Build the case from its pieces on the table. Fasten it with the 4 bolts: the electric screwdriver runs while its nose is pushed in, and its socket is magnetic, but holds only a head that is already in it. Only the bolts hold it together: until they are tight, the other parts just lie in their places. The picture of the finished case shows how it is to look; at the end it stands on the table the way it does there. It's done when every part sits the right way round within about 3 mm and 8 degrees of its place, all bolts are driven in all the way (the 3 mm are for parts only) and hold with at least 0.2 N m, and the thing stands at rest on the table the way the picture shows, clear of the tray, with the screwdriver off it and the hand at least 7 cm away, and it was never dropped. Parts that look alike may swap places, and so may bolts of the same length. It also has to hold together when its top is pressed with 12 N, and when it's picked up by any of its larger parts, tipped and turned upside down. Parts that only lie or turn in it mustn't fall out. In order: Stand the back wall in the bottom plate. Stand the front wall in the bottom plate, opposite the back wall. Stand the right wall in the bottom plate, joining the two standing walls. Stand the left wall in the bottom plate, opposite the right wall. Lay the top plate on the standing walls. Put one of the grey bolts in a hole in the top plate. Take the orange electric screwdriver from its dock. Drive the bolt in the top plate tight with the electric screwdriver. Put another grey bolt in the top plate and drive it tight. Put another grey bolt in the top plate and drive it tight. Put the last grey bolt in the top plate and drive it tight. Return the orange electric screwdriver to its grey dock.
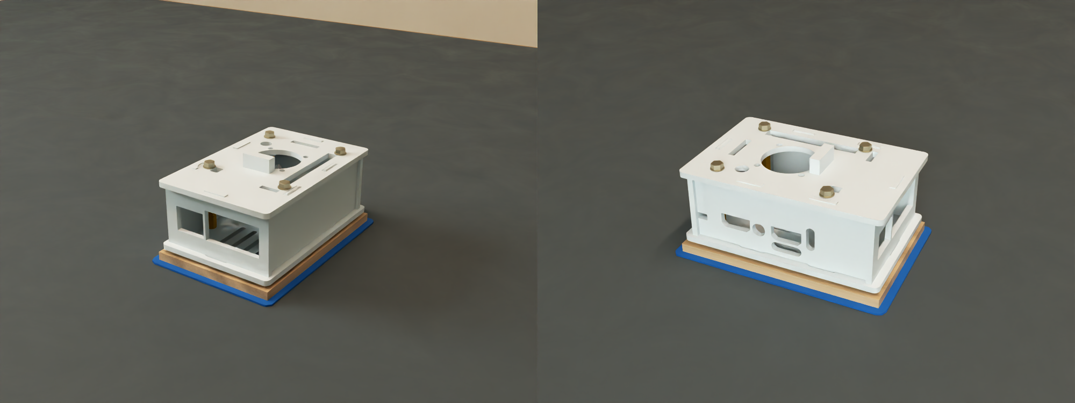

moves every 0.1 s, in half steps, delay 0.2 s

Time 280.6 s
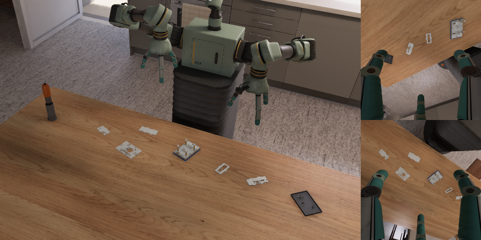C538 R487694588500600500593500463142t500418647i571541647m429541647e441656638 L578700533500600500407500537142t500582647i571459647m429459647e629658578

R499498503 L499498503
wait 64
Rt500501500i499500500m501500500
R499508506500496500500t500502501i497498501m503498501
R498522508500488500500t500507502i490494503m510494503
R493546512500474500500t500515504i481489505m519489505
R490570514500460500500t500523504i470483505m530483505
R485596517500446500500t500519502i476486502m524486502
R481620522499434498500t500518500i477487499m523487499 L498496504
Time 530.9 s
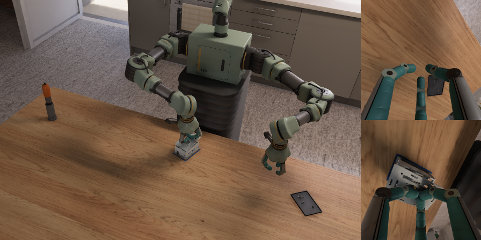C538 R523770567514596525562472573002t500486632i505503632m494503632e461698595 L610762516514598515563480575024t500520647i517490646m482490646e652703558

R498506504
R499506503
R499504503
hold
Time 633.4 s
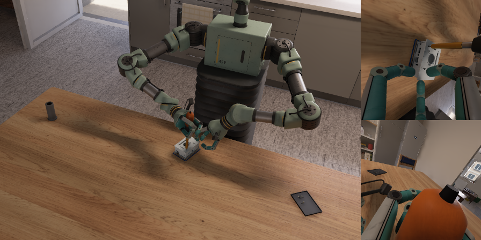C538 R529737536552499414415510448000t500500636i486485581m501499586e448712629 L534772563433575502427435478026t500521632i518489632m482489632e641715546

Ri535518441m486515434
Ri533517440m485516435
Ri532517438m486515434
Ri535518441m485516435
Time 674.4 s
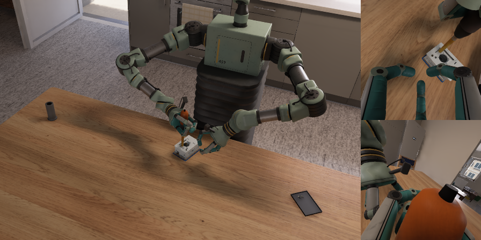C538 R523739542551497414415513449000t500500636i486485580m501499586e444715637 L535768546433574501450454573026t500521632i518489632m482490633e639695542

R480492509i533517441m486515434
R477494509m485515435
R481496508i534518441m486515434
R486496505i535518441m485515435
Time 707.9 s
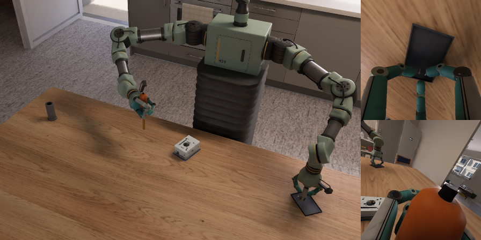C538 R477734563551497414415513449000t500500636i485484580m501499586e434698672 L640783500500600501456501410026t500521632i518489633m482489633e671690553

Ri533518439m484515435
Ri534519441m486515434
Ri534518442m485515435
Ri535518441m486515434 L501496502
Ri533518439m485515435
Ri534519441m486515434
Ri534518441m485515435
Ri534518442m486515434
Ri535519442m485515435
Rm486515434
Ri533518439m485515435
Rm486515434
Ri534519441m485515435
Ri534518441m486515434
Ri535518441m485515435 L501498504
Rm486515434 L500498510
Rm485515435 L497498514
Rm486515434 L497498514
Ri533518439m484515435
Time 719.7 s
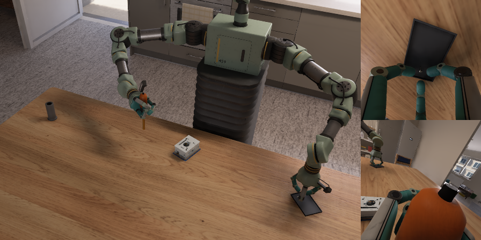C538 R477734562551497414415513449000t500500636i485484580m501499586e434698672 L639784501500600500457500410026t500521632i518490633m482489633e672690553

Ri534519441m484515435
Rm485514434
Ri534518442m484515435
Rm485514434
Ri535518441m484515435
Ri533518439m485515434
Ri534519442m484515435
Ri534518442m486515434
Ri534518441m485515435
Ri536518441m486515434
Rm485515435
Rm486515434
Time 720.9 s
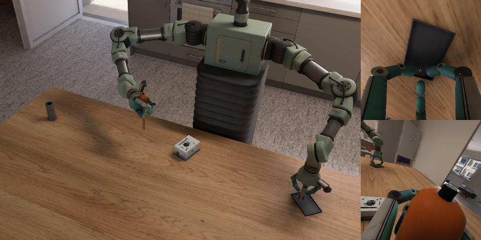C538 R477734563551497414415513449000t500500636i485484580m501499586e434698672 L639784501500600501456501410026t500521632i518490633m482489633e672690553

Ri534519441m485515435
Rm486515434
Rm485515435
Ri534518442m486515434 L501498502t500495500i496503500m504503500
Rm484515435 L501502502
Ri535518441m486515434 L501508502t500495500i495503500m504502500
Ri533518439m484515435 L501510502497500499500t500496500i495502500m505502500
Rm485515434 L502512503i495502500m504502500
Ri534519442m484515435 L502510503t500497501i495502500m504503500
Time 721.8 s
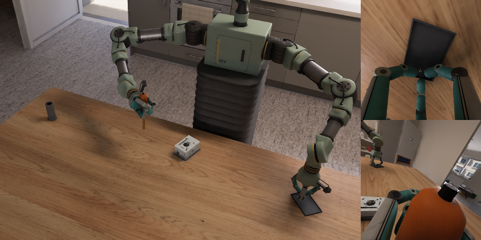C538 R477734563551497414415513449000t500500636i485484580m501499586e434698672 L639785501500600501456501410015t500516632i513493633m486492633e672691553

Ri534518442m485515434 L503510501t500496501i495503500m504503500
Ri534518441m484515435 L502506496t500496500i495503500m504503500
Ri536518441m485514434 L502500492t500504500i505497500m496497500
Rm484515435 L503488493
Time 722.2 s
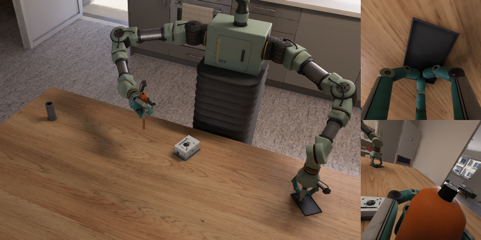C538 R477734563551497414415513449000t500500636i485484580m501499586e434698672 L640787501500600500456500410004t500511633i508495633m491495633e672692553

Ri534519441m485514434 L501480497
Rm484515435 L503476501t500506500i507496500m493496500
Rm485514434 L501478502
Ri534518442m484515435 Lm496498500
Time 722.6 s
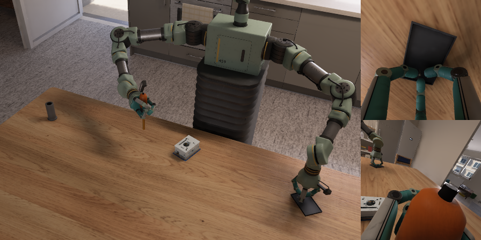C538 R477734562551497414415513449000t500500636i485484580m501499586e434698672 L640785500500600500456500410018t500517633i514491633m486491633e671691553

Ri535518441m485515434
Ri533518439m484515435
Rm486515434
Ri534519442m484515435
Ri534518442m486515434
Ri534518441m485515435
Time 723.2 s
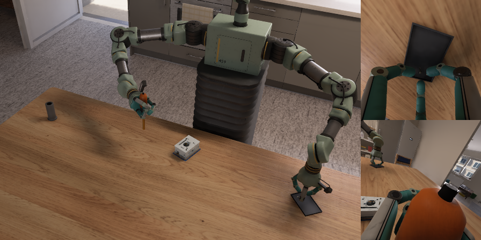C538 R477734563551497414415513449000t500500636i485484580m501499586e434698672 L640783500500600500456500410026t500521633i518489633m482489633e672690553

Ri536518441m486515434
Rm485515435
Rm486515434
Ri534519441m484515435
Rm486515434
Rm484515435
Ri534518442m485515434
Rm484515435
Ri535518441m485515434
Ri533518439m484515435
Rm485515434
Ri534519442m484515435
Ri534518442m485515434
Ri534518441m484515435
Ri536518441m485515434 L501498504500498500500
Rm484515435 L500498510500494500500
Rm485515434 L498498511
Ri534519441m484515435
Rm485515434
Rm484515435
Ri534518442m485515434 L499498503
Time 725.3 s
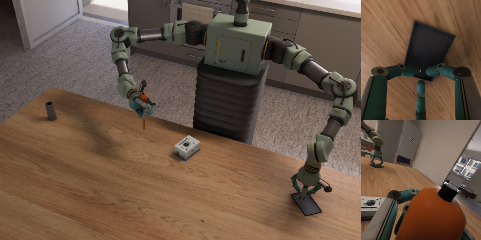C538 R477734563551497414415513449000t500500636i485484580m501499586e434698672 L639784501500600500459500409026t500521633i518489633m482489633e672690553

Rm484515435
Ri535518441m485515434
Ri533518439m484515435
Rm485515434
Ri534519442m484515435
Ri534518442m485515434
Ri534518441m484515435
Ri536518441m485515434
Rm484515435
Rm485515434
Ri534519441m484515435
Rm485515434
Rm484515435
Ri534518442m485515434
Rm484515435
Ri535518441m486515434
Ri533518439m484515435
Rm486515434 L501500502t500494500i495503500m504503500
Ri534519442m484515435 L501504502
Ri534518442m486515434 L501508502m505503500
Ri534518441m485515435 L499510503t500496500i495503500m505502500
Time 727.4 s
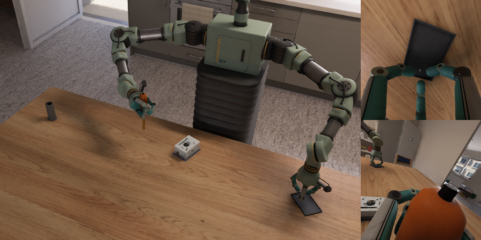C538 R477734563551497414415513449000t500500636i485484580m501499586e434698672 L639784501500600500459500409021t500518633i516490633m483491633e672690553

Ri536518441m486515434 L499512503t500496500i495503500m505502500
Rm485515435 L499512503t500496500i495503500m505503500
Ri536519442m486515434 L502510499t500495500i495503500m505503500
Ri534519441m484515435 L504506495t500495500i495503500m505503500
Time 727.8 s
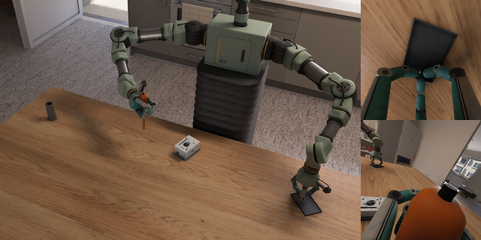C538 R477734562551497414415513449000t500500636i485484580m501499586e434698672 L639786501500600500459500409009t500513633i510494633m489493633e672691553

Rm486515434 L504496492t500506500i506497500m495497500
Rm484515435 L504484495i508496499
Ri534518442m485515434 L503478498i507496499
Rm484515435 L503476501t500507500i507496500m493496500
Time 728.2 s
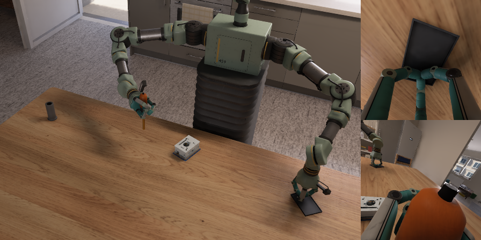C538 R477734563551497414415513449000t500500636i485484580m501499586e434698672 L639787500500600500459500409006t500512633i509495633m490494633e671692553

Ri535518441m485515434 L502480503i505497500
Ri533518439m484515435
Rm485515434
Ri534519442m484515435 L501496502
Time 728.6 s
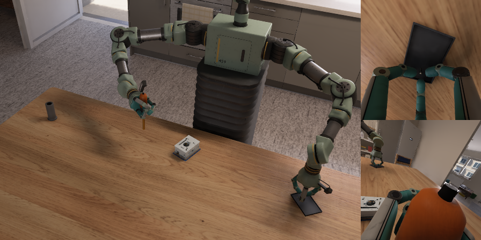C538 R477734563551497414415513449000t500500636i485484580m501499586e434698672 L640784500500600500459500409024t500520633i517490633m483490633e672690553

Ri534518442m485515434
Ri534518441m484515435
Ri536518441m485515434
Rm484515435
Ri536519442m485515434
Ri534519441m484515435
Rm485515434
Rm484515435
Ri534518442m485515434
Rm484515435
Ri535518441m485515434
Ri533518439m484515435
Rm485515434
Ri534519442m484515435
Ri534518442m485515434
Ri534518441m484515435
Ri536518441m485515434 L498498504501502502500
Rm484515435 L497498507501506502500
Ri536519442m485515434 L496498508
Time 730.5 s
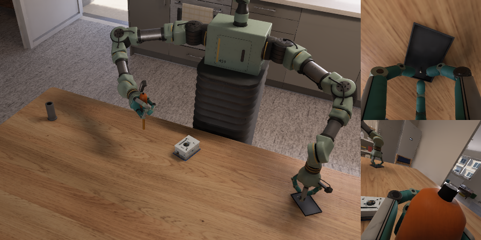C538 R477734563551497414415513449000t500500636i485484580m501499586e434698672 L640783500500600500459500409026t500521633i518490633m482490633e672690553

Ri534519441m484515435
Rm485515434
Rm484515435
Ri534518442m486515434 L501498502
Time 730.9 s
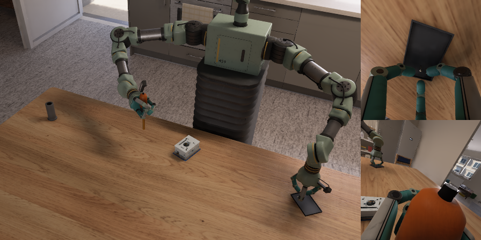C538 R477734563551497414415513449000t500500636i485484580m501499586e434698672 L639784500500600500456500410026t500521633i518490633m482490633e672690553

Rm484515435
Ri535518441m486515434
Ri533518439m485515435
Rm486515434
Ri534519442m485515435
Ri534518442m486515434
Ri534518441m485515435
Ri536518441m486515434
Rm484515435
Ri536519442m486515434
Ri534519441m484515435
Rm485515434
Rm484515435
Ri534518442m485515434 Lt500497500i499501500m502501500
Rm484515435 Lt500498499i498501499m502501499
Ri535518441m485515434 Lt500494497i493504496m507504496
Ri533518439m484515435 Lt500490494i487507492m513508491
Rm485515434 Lt500488493i485509490m515509489
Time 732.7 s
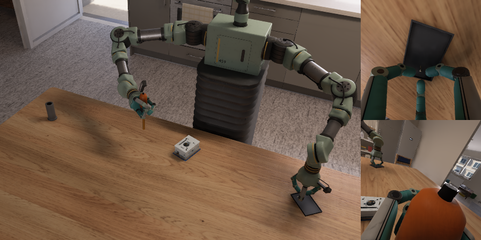C538 R477734563551497414415513449000t500500636i485484580m501499586e434698672 L639784500500600500456500410020t500518632i516491632m484491632e672690553

Ri534519442m484515435 Lt500491495i489506493m511506493
Ri534518442m485515434 Lt500506505i507496506m493495507
Ri534518441m484515435 L499502503500504500500m493495507
Ri536518441m485515434 L499512503500508500500
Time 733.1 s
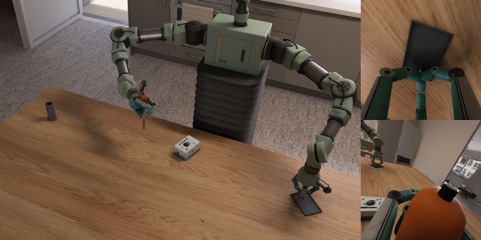C538 R477734563551497414415513449000t500500636i485484580m501499586e434698672 L639784500500600500456500410001t500510628i507496627m493497627e672690553

Rm484515435 L499518503
Ri536519442m485515434 L499518503i501499501
Ri534519441m484515435 L501516502
Rm485515434 L501512502
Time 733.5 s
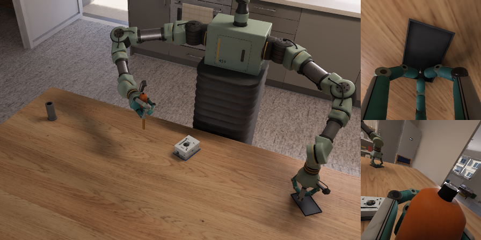C538 R477734563551497414415513449000t500500636i485484580m501499586e434698672 L639786500500600501454500411016t500516633i514492632m487492632e671692553

Ri534519442m484515435 L501510502
Ri534518442m485515434
Rm484515435
Ri535518441m485515434
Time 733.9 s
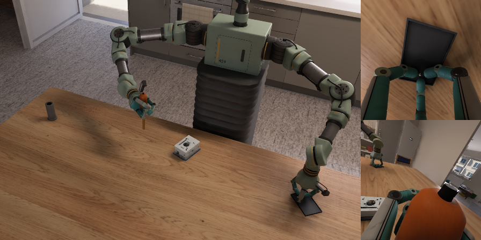C538 R477734563551497414415513449000t500500636i485484580m501499586e434698672 L639787500500600500453500412015t500516632i514492632m487492632e671693553

Ri533518439m484515435 Lt500501502m499500501
Rm485515434
Ri534519442m484515435 Lm498500501
Ri534518442m485515434 Lt500498502i497502500m502502501
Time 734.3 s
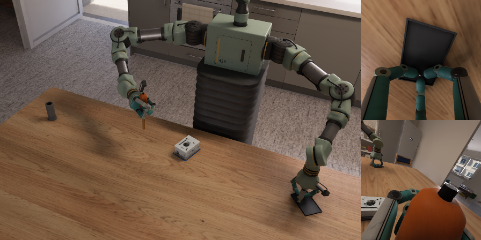C538 R477734563551497414415513449000t500500636i485484580m501499586e434698672 L639787500499600500453500412015t500515631i514492632m487492632e671693553

Ri534518441m484515435 Lt500497501i496502500m503502500
Ri536518441m485515434 Lt500497501i496502500m504502500
Rm484515435 Lt500501501i499501500m501500500
Ri536519442m485515434 Lt500499500i497502498m503502498
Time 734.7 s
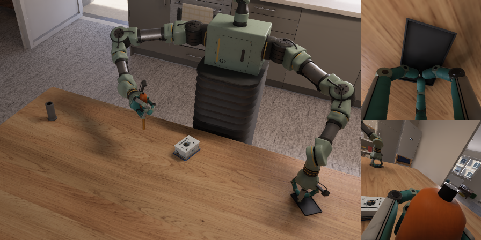C538 R477734563551497414415513449000t500500636i485484580m501499586e434698672 L639788500499600500453500412007t500511631i511494633m490494632e671693553

Ri534519441m484515435 Lt500498499i494504496m506503496
Rm485515434 Lt500497499i493504495m506504496
Ri534519442m484515435 Lm505503497
Ri534518442m486515434 Lt500498500
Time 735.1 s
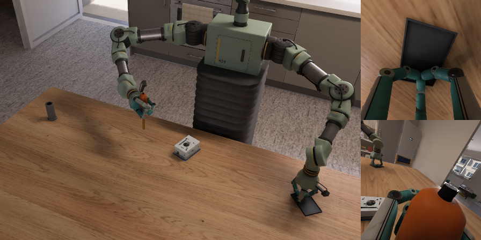C538 R477734563551497414415513449000t500500636i485484580m501499586e434698672 L639788500500600500453500412002t500509630i508495631m493496630e671693553

Rm484515435
Ri535518441m486515434 Lt500497499
Ri533518439m485515435 Li497504497
Rm486515434
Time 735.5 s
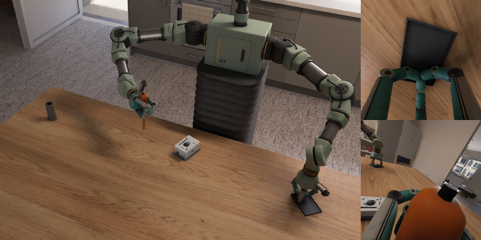C538 R477734563551497414415513449000t500500636i485484580m501499586e434698672 L639788500500600500453500412001t500509630i507495631m493496630e671693553

Ri534519442m485515435
Ri534518442m486515434
Ri534518441m485515435 L502494503
Ri536518441m486515434 L502488503
Rm484515435 L502480503
Rm485515434 L501476502
Ri536519442m484515435 L501474502i496502498
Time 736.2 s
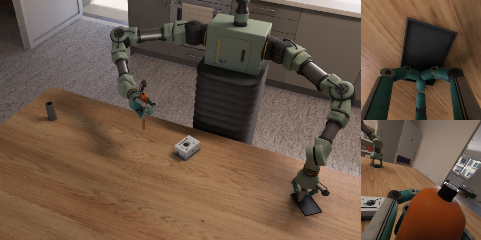C538 R477734562551497414415513449000t500500636i485484580m501499586e434698672 L639787500500600500453500412001t500509631i508496631m493496630e671692553

Ri534519441m485515434 L501478504t500497499i495502498m504502498
Rm484515435
Ri534519442m485515434 L501502502
Ri534518442m484515435 Lt500497498i495502497m505503497
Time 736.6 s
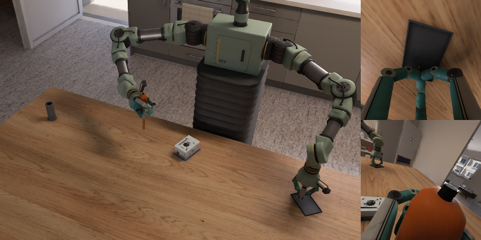C538 R477734563551497414415513449000t500500636i485484580m501499586e434698672 L639784501500600500453500412000t500508631i507497630m494497630e672691553

Rm485515434
Ri535518441m484515435 Lt500496498
Ri533518439m485515434
Rm484515435
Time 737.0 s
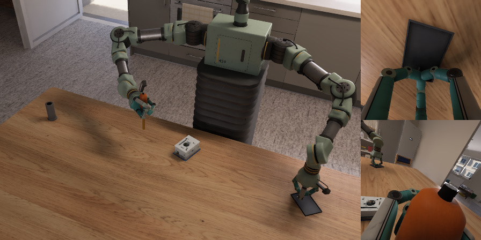C538 R477734563551497414415513449000t500500636i485484580m501499586e434698672 L639785500500600500453500412000t500508631i507497631m494497630e671691553

Ri534519442m485515434 Lt500498499i496502498m503502498
Ri534518442m484515435 Lt500502500i501499500m498499500
Ri534518441m485515434 Lt500507501i506496501m494496501
Ri536518441m484515435 Lt500508501i507495501m492496502
Rm485515434 Lt500506501
Ri536519442m484515435 Li503498501
Ri534519441m485515434
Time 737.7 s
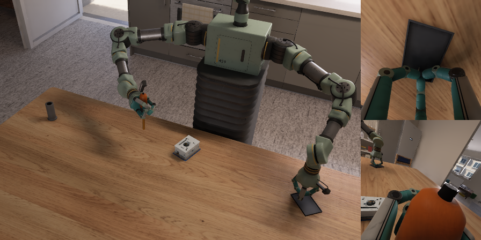C538 R477734562551497414415513449000t500500636i485484580m501499586e434698672 L639785500500600500453500412012t500515632i512493632m488493632e671691553

Rm484515435 Lm499499500
Ri534519442m485515434 Lt500505500i505498500m496497500
Ri534518442m484515435 Lm496497500
Rm485515434 Li504498500
Ri535518441m484515435
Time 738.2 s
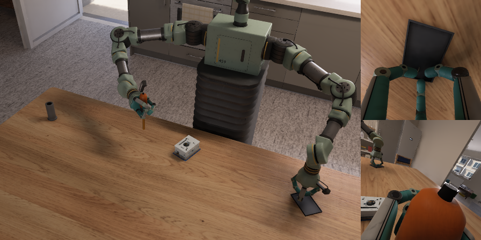C538 R477734563551497414415513449000t500500636i485484580m501499586e434698672 L639785500500600500453500412022t500520632i516491632m484491632e671691553

Ri533518439m485515434
Rm484515435
Ri534519442m485515434
Ri534518442m484515435
Ri534518441m485515434
Ri536518441m484515435
Rm486515434
Ri536519442m484515435
Ri534519441m486515434
Rm485515435
Ri534519442m486515434
Ri534518442m485515435
Rm486515434
Rm484515435
Ri535518441m486515434
Ri533518439m484515435
Rm485515434
Ri534519442m484515435
Ri534518442m485515434
Ri534518441m484515435
Ri536518441m485515434
Rm484515435
Ri536519442m485515434
Ri534519441m484515435
Rm485515434 L502496503500506500500
Ri534519442m484515435 L503494505500518500500
Ri534518442m485515434 L505492507500532500500
Rm484515435 L506490505500544500500
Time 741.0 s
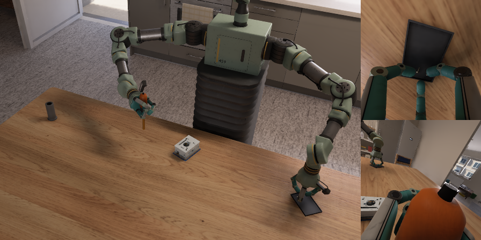C538 R477734562551497414415513449000t500500636i485484580m501499586e434698672 L639785500500600501451500413026t500521632i518490632m482490633e672691553

Ri535518441m485515434 L506490505499546498500
Ri533518439m484515435 L506492505499540498500
Rm486515434 L505494507500528500500
Ri534519442m484515435 L503496505500516500500
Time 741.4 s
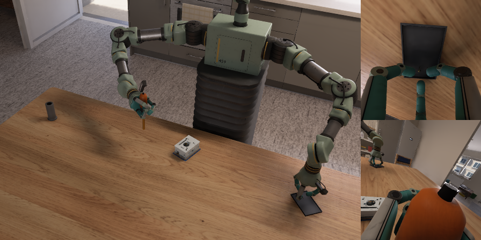C538 R477734563551497414415513449000t500500636i485484580m501499586e434698672 L640784501500600500433500426026t500521632i518490632m482490633e672690554

Ri534518442m486515434
Rm485515435
Ri534518441m486515434
Ri536518441m485515435
